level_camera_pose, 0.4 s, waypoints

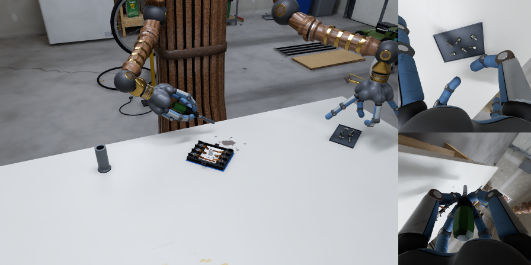R -30 636 1099, 83 54 15, 55 -82 -13, 27, tips 0 -24 178, 24 -1 178, 0 23 178, -23 -1 179. L 663 654 1069, 0 100 0, 6 0 100, 38, tips 0 31 162, 142 0 161, 0 -27 160, -141 0 161. Base. Camera 745, 0 56 83, 100 -1 0
R492659525583554515555418487027t500500500i500500500m500500500r500500500 L666663517500600500506500600038t500500500i500500500m500500500r500500500 B500500500

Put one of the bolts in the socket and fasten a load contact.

R492659525583554515556418487012t498529482i467499479m499463474r538498474 L661667515500600500566500575028t500495499i487500509m500506499r512500508
